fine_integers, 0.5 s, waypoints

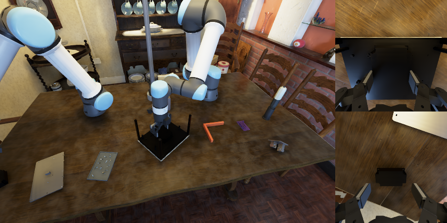R 499 -769 827, 0 0 -100, 86 51 0, 85. L 395 -9 815, 0 1 -100, -57 82 0, 71. Camera 957 -89 1446, -74 15 -66, 20 98 0
49914,-76881,82710,-15528,-27264,8,8540,39516,-857,81468,-9323,29974,88,7145

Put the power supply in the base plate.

49913,-76871,82755,-15483,-27231,-26,8540,39491,-860,81156,-9993,29777,19,6168
